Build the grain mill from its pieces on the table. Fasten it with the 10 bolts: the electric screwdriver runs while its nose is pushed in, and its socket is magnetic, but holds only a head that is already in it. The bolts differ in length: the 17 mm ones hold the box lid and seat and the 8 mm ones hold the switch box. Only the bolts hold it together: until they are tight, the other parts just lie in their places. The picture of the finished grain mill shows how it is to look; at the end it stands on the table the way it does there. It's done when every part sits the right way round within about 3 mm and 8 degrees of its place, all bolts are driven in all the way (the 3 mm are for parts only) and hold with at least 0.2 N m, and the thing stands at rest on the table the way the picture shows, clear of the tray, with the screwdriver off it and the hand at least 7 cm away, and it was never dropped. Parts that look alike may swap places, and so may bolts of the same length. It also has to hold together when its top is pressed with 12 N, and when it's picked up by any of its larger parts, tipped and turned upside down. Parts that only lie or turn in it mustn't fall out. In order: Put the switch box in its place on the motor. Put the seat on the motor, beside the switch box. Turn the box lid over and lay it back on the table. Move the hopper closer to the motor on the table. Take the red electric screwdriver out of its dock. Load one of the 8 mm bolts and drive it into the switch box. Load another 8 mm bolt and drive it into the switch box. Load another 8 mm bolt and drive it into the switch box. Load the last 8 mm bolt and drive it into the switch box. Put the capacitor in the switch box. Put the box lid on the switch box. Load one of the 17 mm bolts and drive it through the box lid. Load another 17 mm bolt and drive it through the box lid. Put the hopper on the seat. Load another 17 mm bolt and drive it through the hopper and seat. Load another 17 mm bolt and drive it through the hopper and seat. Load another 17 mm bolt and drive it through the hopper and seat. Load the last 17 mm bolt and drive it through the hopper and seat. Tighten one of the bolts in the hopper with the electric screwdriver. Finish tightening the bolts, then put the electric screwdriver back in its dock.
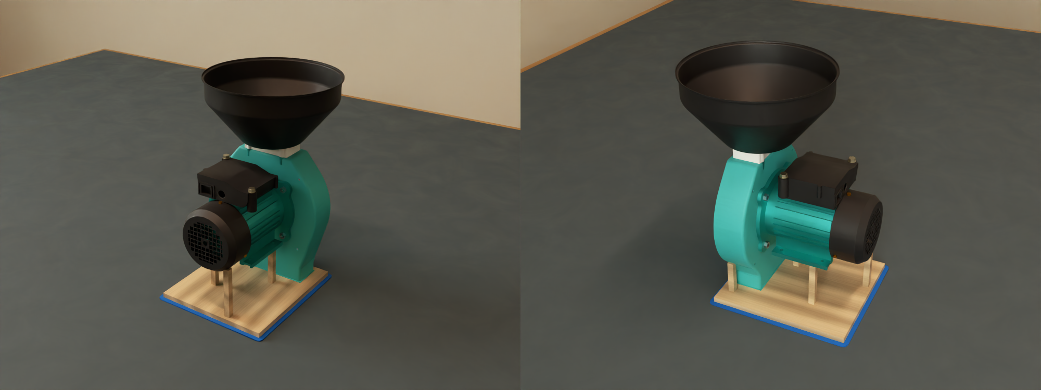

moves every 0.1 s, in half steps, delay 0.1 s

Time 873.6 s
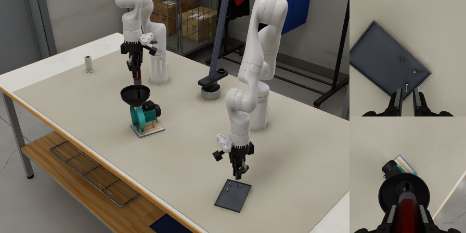C533 R452702641502600500472501404030e448613720 L547761544501600501470499595016e574620587

hold
hold
hold
L500502500
L500504500
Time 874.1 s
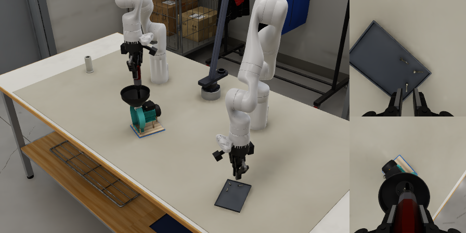C533 R452702641502600500472501404030e448613720 L547761544501600501470499595016e574620587

L500510500500502500503
L500518500500504500500
L501524499500506500495
L501530499500508500500
L503532500500508500491
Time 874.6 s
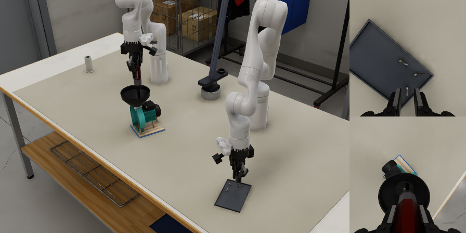C533 R452702641502600500472501404030e448613720 L547766543501600501474499596018e574622584

L501530501
L500524500500502500500
L499518499
L500516500500502500500
L500510500
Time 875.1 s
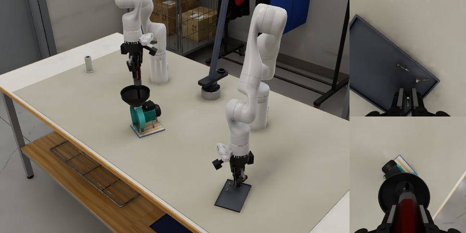C533 R452702641502600500472501404030e448613720 L547772543501600501476499597009e573625580

L499506501499500499497
L500504500
L499502501500500500500
hold
hold
